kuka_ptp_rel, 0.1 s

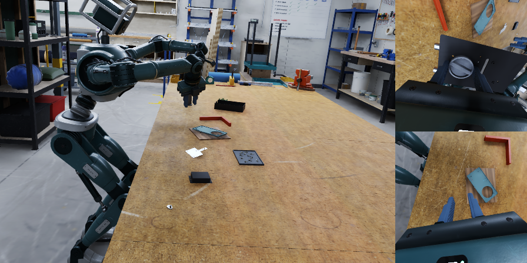R joints 107 62 -98 104 -57 75 -80, 440 -206 168, -1 51 -86, 88 42 23, 32. L joints 117 54 -112 92 -38 78 16, 454 189 197, -16 -60 -78, -19 -76 62, 55. Torso joints 261. Base. Camera 430 -1716 511, 3 95 -30, 100 -1 6

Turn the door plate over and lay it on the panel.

R: PTP_REL {A1 -0.86, A2 0.47, A3 0.27, A4 -0.01, A5 2.72, A6 -2.18, A7 5.35}
R: GRIP(21.5)
L: PTP_REL {A1 -2.95, A2 0.46, A3 1.56, A4 1.75, A5 3.25, A6 -4.88, A7 -0.09}
L: GRIP(45.2)
